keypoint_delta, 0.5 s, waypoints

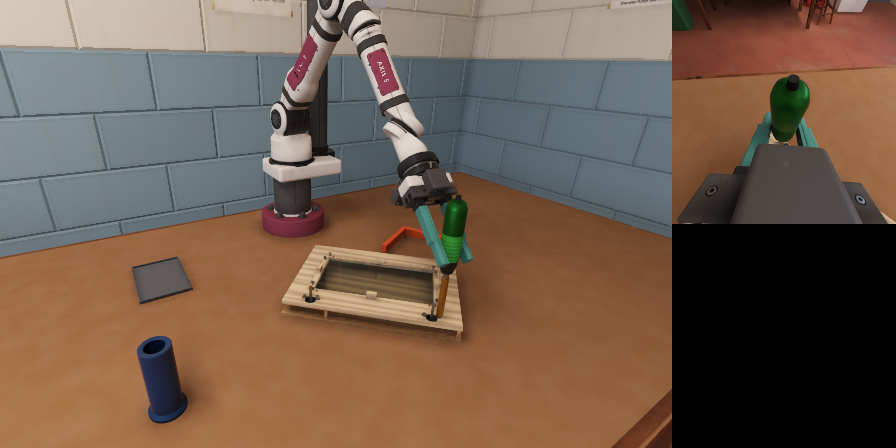R 183 271 496, 25 65 -72, -94 0 -33, 32. Camera 426, 1 40 91, 100 -2 0

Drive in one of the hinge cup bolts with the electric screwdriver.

R501502500469500488528499509
